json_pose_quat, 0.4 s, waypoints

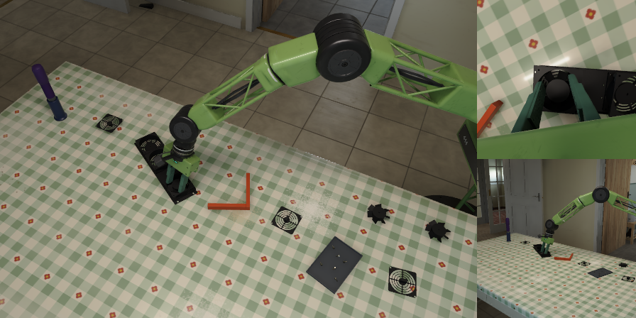R 1133 144 23, 23 27 -94, 82 -57 4, 43. Base. Camera 884 868 1084, 4 -62 -78, -100 -6 0
{"arm": {"position": [1.133, 0.144, 0.023], "rotation": [0.067, -0.871, -0.459, -0.165], "gripper": 0.043}, "base": [0.000, 0.000, 0.000]}

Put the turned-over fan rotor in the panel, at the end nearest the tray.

{"arm": {"position": [1.131, 0.142, 0.055], "rotation": [0.065, -0.872, -0.459, -0.159], "gripper": 0.044}}
